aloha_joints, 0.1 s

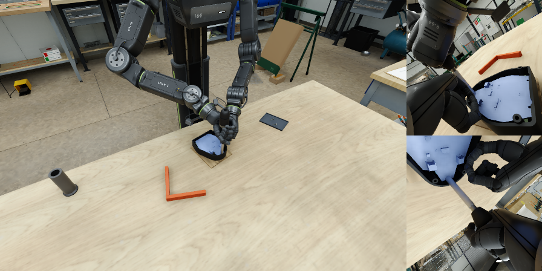R joints 24 45 -52 97 -10 -23 -41, 593 -210 148, 94 -28 -17, 20 90 -40, 0, tips 31 54 86, 16 29 61, 4 28 61, -7 24 59, -19 27 57. L joints 24 -4 -53 64 11 -25 18, 499 -168 42, 17 -33 -93, -75 57 -34, 0, tips 14 -35 89, 16 -42 91, 6 -38 53, -8 -36 47, -18 -35 43. Torso joints 806. Base. Camera 947 -495 617, -63 34 -70, 49 87 -1
[0.425, -0.073, -0.927, 1.116, 0.186, -0.441, 0.306, 0.00, 0.014, -0.035, 0.089, 0.016, -0.042, 0.091, 0.006, -0.038, 0.053, -0.008, -0.036, 0.047, -0.018, -0.035, 0.043, 0.418, 0.778, -0.905, 1.688, -0.179, -0.406, -0.713, 0.00, 0.031, 0.054, 0.086, 0.016, 0.029, 0.061, 0.004, 0.028, 0.061, -0.007, 0.024, 0.059, -0.019, 0.027, 0.057, 0.806, 0.000, 0.000, 0.000]

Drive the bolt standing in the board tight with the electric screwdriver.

[0.424, -0.080, -0.926, 1.088, 0.181, -0.415, 0.305, 0.00, 0.016, -0.042, 0.085, 0.018, -0.035, 0.086, 0.006, -0.038, 0.053, -0.009, -0.035, 0.047, -0.018, -0.035, 0.043, 0.403, 0.772, -0.889, 1.689, -0.197, -0.403, -0.704, 0.00, 0.028, 0.063, 0.081, 0.016, 0.039, 0.045, 0.005, 0.036, 0.042, -0.008, 0.035, 0.038, -0.018, 0.033, 0.037, 0.805, 0.000, 0.000, 0.000]
